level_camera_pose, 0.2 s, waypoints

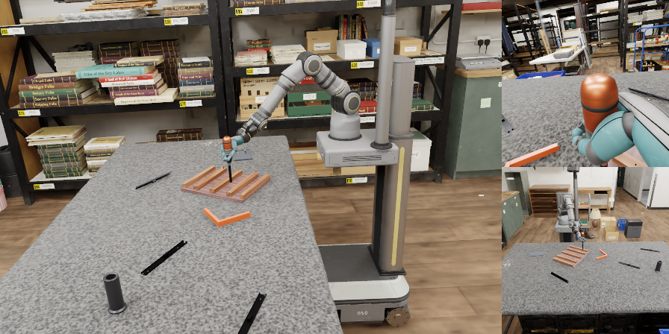R -130 568 1564, -14 62 -77, -98 1 19, 0, tips 12 30 101, 17 38 103, 3 36 101. Base. Camera 743, -2 36 93, 100 6 0
R467642641486562423402501519000t500500500i500500500m500500500 B500500500

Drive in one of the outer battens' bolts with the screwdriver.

Rt501516495i498482490m501498499
